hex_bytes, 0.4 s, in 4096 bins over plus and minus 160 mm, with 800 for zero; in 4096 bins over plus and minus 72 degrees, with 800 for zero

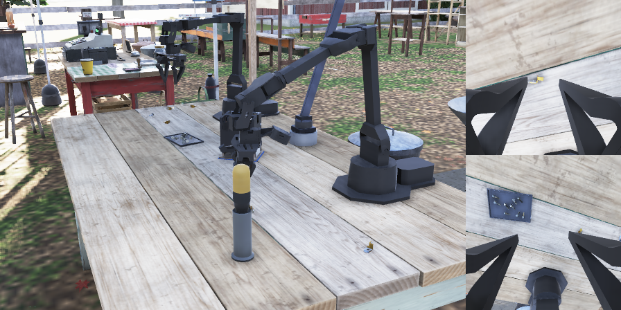R -247 314 1887, -3 100 -2, -69 -1 72, 66. L 16 448 1145, -4 100 -1, -5 1 100, 41. Camera 525, -1 31 95, 100 2 0

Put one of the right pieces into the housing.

80080080080080080000078B7008717EF7F66095FF
